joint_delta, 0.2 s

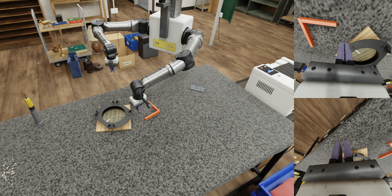R joints 95 51 -102 115 89 -81 34, 471 -229 180, 0 0 -100, -50 87 0, 9. L joints 94 16 -119 59 112 -71 104, 657 142 118, -6 -2 -100, 92 -39 -5, 1. Torso joints 290. Base. Camera 1360 661 942, -64 -42 -65, -55 84 0

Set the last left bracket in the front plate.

R500500500499501499500501 L475448497427492512570503 B500500500
